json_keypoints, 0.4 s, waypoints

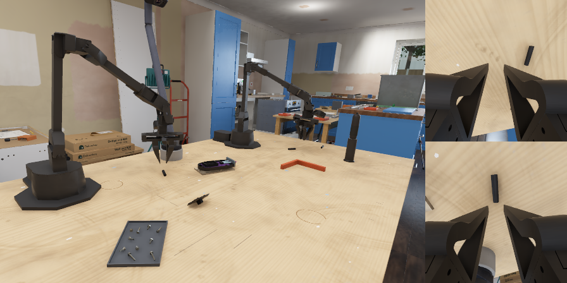R 118 -138 48, 0 0 -100, -49 -87 0, 22. L 377 556 86, 2 1 -100, -87 49 -1, 22. Camera 836 -689 337, -64 74 -23, 75 66 4
{"right": {"points": [118.2, -138.8, 168.3, 128.7, -120.3, 48.4, 108.2, -156.6, 48.2]}, "left": {"points": [374.6, 554.9, 205.8, 358.8, 566.0, 85.5, 395.3, 545.6, 86.1]}}

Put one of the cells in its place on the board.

{"right": {"points": [118.3, -138.9, 168.4, 128.8, -120.4, 48.5, 108.3, -156.7, 48.4]}, "left": {"points": [326.5, 610.4, 176.2, 308.5, 621.0, 56.2, 344.7, 600.0, 56.2]}}
